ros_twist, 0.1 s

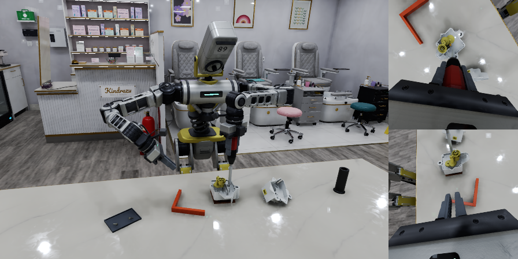R 439 -242 167, 1 70 -72, 100 0 1, 10. L 458 -3 222, 1 -1 -100, -50 87 -1, 33. Base. Camera 1327 -342 645, -92 19 -34, 20 98 1

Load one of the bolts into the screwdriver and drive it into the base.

right_twist: {linear: {x: 0.000, y: 0.000, z: 0.000}, angular: {x: 0.00, y: 0.00, z: 0.00}}
right_gripper: {position: 0.010}
left_twist: {linear: {x: 0.009, y: 0.009, z: -0.005}, angular: {x: -0.02, y: 0.01, z: -0.05}}
left_gripper: {position: 0.024}
cmd_vel: {linear: {x: 0.000, y: 0.000}, angular: {z: 0.00}}
